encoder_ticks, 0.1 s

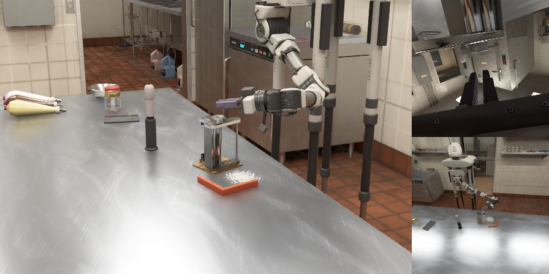R joints -98 57 59 69 52 89 75, 630 422 220, 71 -68 -15, 69 73 -5, 10. Torso joints 667. Base. Camera 1281 1997 648, -34 -89 -30, -93 36 -1
935,2693,2721,2830,2638,3057,2905,10,667,0,0,2048

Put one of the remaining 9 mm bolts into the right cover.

918,2709,2747,2924,2640,3040,2768,10,667,0,0,2048
